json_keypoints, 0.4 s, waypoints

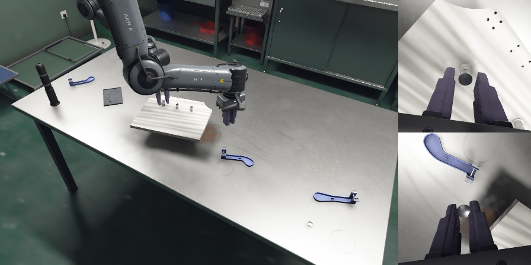R 380 -300 183, 0 0 -100, -100 -3 0, 16. L 222 12 115, 0 0 -100, 100 -7 0, 27. Base. Camera -92 -1013 900, 32 66 -68, 90 -43 1
{"right": {"points": [379.9, -299.5, 302.6, 398.0, -299.1, 182.7, 362.4, -300.4, 182.6]}, "left": {"points": [222.5, 12.0, 235.5, 245.9, 10.5, 115.4, 198.8, 14.0, 115.5]}, "base": [0.0, 0.0, 0.000]}

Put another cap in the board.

{"right": {"points": [379.5, -299.6, 302.7, 390.3, -299.3, 182.8, 370.3, -300.0, 182.7]}, "left": {"points": [222.5, 12.0, 242.4, 245.8, 10.8, 122.5, 199.3, 13.9, 122.4]}, "base": [0.2, -0.2, 0.000]}
